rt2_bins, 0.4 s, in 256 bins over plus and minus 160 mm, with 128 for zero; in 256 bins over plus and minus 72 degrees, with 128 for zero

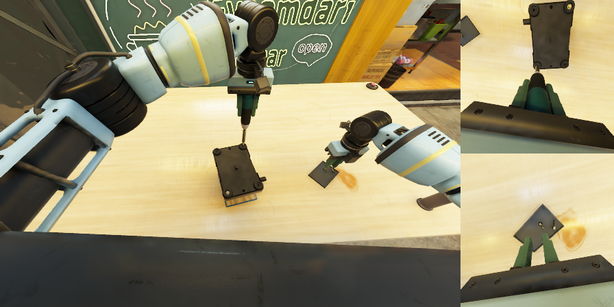R 518 -382 69, 1 1 -100, 14 -99 0, 21. L 563 -32 278, 1 -1 -100, 0 100 -1, 31. Base. Camera 173 3 577, 60 2 -80, 4 -100 0

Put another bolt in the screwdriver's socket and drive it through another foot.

0 130 118 109 127 128 132 206 128 128 128 128 128 128 255 128 128 128
